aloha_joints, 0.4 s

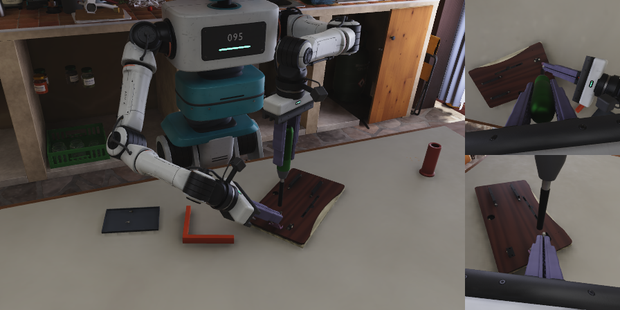R joints 39 24 -34 73 -92 77 -71, 525 -51 56, 0 80 -60, 100 0 0, 2. L joints 99 -1 -87 60 -83 97 82, 514 -35 229, 0 0 -100, 34 -94 0, 32. Torso joints 338. Base. Camera 1269 -531 774, -77 37 -52, 42 91 2
[1.727, -0.011, -1.526, 1.054, -1.452, 1.687, 1.427, 0.25, 0.680, 0.425, -0.595, 1.280, -1.597, 1.342, -1.236, 0.01, 0.338, 0.000, 0.000, 0.000]

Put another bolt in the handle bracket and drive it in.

[1.721, -0.022, -1.530, 1.025, -1.458, 1.682, 1.408, 0.00, 0.679, 0.425, -0.595, 1.281, -1.597, 1.342, -1.236, 0.00, 0.338, 0.000, 0.000, 0.000]
